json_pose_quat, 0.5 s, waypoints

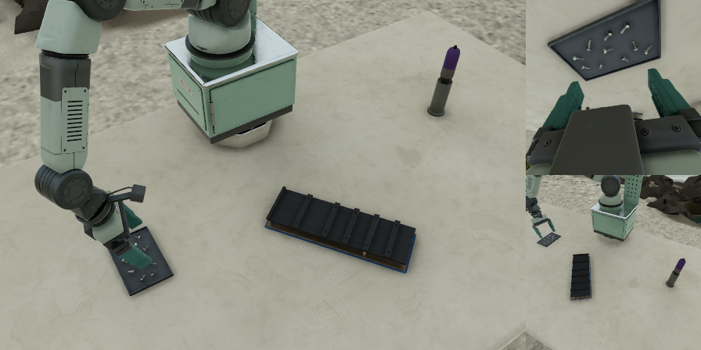R 281 -391 65, 8 39 -92, -98 22 1, 94. Camera 944 -500 898, -59 36 -72, 53 85 -1
{"arm": {"position": [0.281, -0.391, 0.065], "rotation": [0.156, -0.612, 0.764, 0.129], "gripper": 0.094}}

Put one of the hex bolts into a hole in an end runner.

{"arm": {"position": [0.277, -0.405, 0.055], "rotation": [0.175, -0.585, 0.781, 0.131]}}
